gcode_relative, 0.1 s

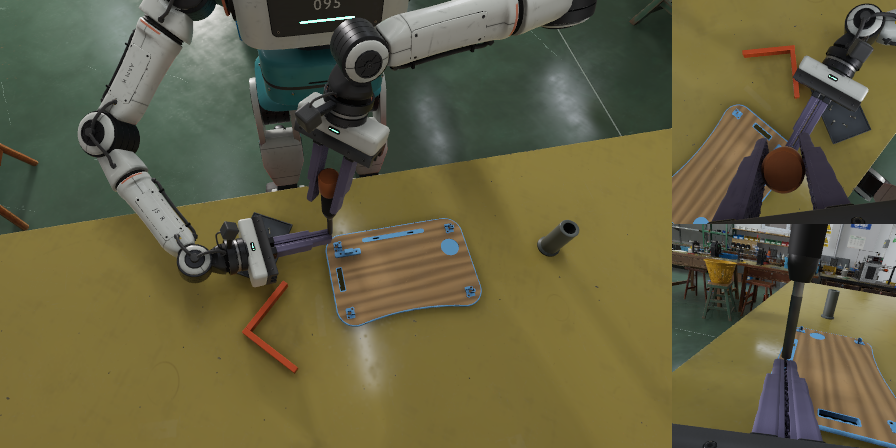R 449 -56 72, -16 96 -23, 99 17 0, 1. L 457 -53 247, 25 -23 -94, -66 -75 0, 35. Base. Camera 806 -93 871, -43 7 -90, 16 99 0

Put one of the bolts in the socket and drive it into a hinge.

T1 G91 G1 X0.0 Y0.0 Z0.0 A0.0 B0.0 C0.0 S0.0
T2 G91 G1 X-0.5 Y-0.6 Z0.2 A0.0 B-0.2 C-3.9 S24.7
